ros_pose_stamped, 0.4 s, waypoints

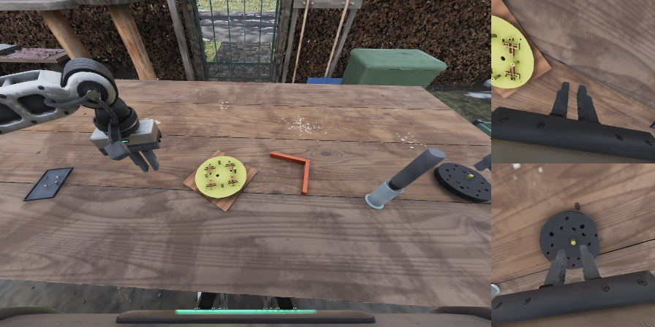R 399 -667 84, -1 0 -100, -15 -99 0, 24. L 384 247 105, 0 0 -100, -20 98 0, 15. Base. Head 0 50. Camera 117 0 433, 64 0 -77, 0 -100 0
right_pose: {position: {x: 0.3985, y: -0.6668, z: 0.0838}, orientation: {x: -0.997, y: 0.076, z: 0.003, w: 0.001}}
right_gripper: {position: 0.0241}
left_pose: {position: {x: 0.3841, y: 0.2471, z: 0.1054}, orientation: {x: -0.098, y: 0.995, z: 0.002, w: 0.002}}
left_gripper: {position: 0.0153}
base: {forward: 0.0000, left: 0.0000, turn_left: 0.000}
head: {pan: 0.000, tilt: 0.874}

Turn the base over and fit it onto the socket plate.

right_pose: {position: {x: 0.4015, y: -0.6683, z: 0.0413}, orientation: {x: -0.998, y: 0.068, z: -0.005, w: -0.001}}
head: {pan: -0.001, tilt: 0.872}
